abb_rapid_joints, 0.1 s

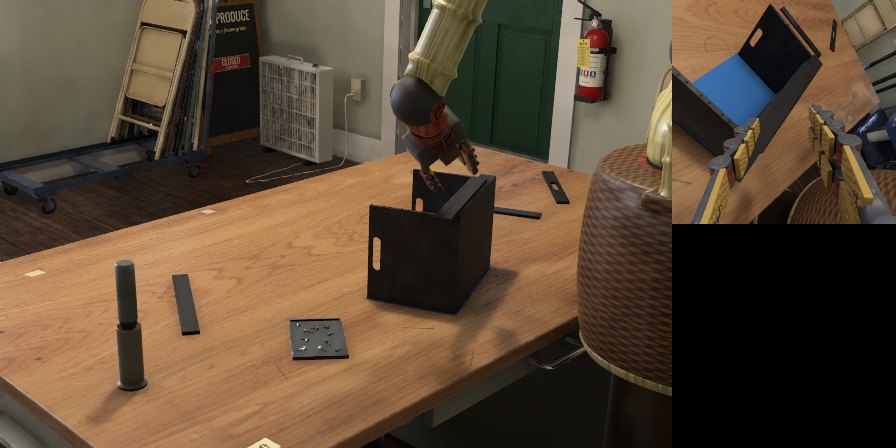R joints -54 17 42 99 -47 64 -72, 395 190 276, 29 -72 -63, -40 -69 60, 56. Torso joints 354. Base. Camera -638 1502 778, 67 -66 -34, -70 -71 1
MoveAbsJ [-53.8,16.9,41.6,99.0,-46.9,64.0,-71.8], vmax, fine, tool0;
g_MoveTo 56.3;
Set_torso [354.0];
Set_base [0.0,0.0,0.0];

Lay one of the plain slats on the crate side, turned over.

MoveAbsJ [-45.7,7.6,42.6,104.8,-45.9,52.9,-67.9], vmax, fine, tool0;
g_MoveTo 60.2;
